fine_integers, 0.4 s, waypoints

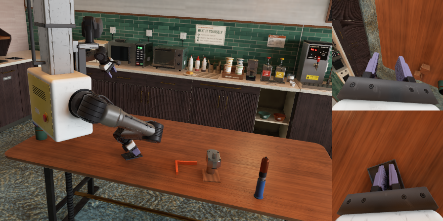R 474 25 25, 55 -20 -81, -34 -94 0, 11. L 527 403 454, 56 15 -82, -79 -21 -58, 43. Base. Camera -492 -1245 867, 65 69 -33, 74 -67 6
47430,2531,2531,28446,-4987,9248,1053,52718,40278,45366,-20712,15835,-5039,4266,0,0,0

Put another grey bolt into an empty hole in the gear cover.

47867,1861,6487,28258,-3620,8991,762,52693,40305,45355,-20711,15836,-5039,4266,7,-2,2
